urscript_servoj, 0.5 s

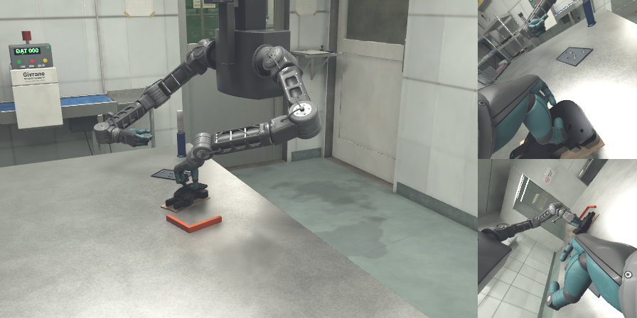R joints 34 43 -51 73 137 -102 -13, 364 -193 162, -95 30 -1, 30 95 -9, 29, tips 16 16 107, 16 78 107, 6 44 74, -10 40 66. L joints 33 59 -62 107 89 -47 -48, 416 172 37, -3 -6 -100, -20 98 -6, 16, tips 16 -25 107, 17 -68 107, 6 -45 63, -10 -43 55. Torso joints 358. Base. Camera 1299 1692 700, -57 -77 -30, -80 60 -1
servoj([0.5906, 0.7481, -0.8976, 1.2796, 2.3987, -1.7831, -0.2260]) # right
rq_move(177) # right
set_thumb([0.016, 0.016, 0.107]) # right
set_index([0.016, 0.078, 0.107]) # right
set_middle([0.006, 0.044, 0.074]) # right
set_ring([-0.010, 0.040, 0.066]) # right
servoj([0.5834, 1.0251, -1.0800, 1.8722, 1.5534, -0.8255, -0.8424]) # left
rq_move(211) # left
set_thumb([0.016, -0.025, 0.107]) # left
set_index([0.017, -0.068, 0.107]) # left
set_middle([0.006, -0.045, 0.063]) # left
set_ring([-0.010, -0.043, 0.055]) # left
set_torso([0.358])
set_base([0.000, 0.000, 0.0000])

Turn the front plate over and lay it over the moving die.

set_index([0.016, 0.078, 0.108]) # right
servoj([0.5839, 1.0226, -1.0807, 1.8706, 1.5493, -0.8261, -0.8399]) # left
rq_move(251) # left
set_thumb([0.017, -0.036, 0.102]) # left
set_index([0.020, -0.058, 0.102]) # left
set_middle([0.006, -0.044, 0.063]) # left
set_base([0.000, 0.000, -0.0001])
